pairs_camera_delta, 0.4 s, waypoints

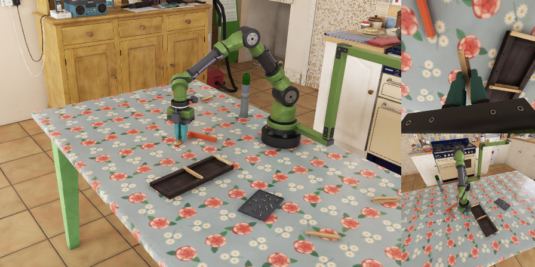R -74 16 1626, 1 91 41, 91 16 -38, 14. Camera 814, 2 -90 -43

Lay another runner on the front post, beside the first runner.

position x=+40 y=+27 z=-31 rotation rx=-1.1 ry=-25.0 rz=-11.7 grip=-4
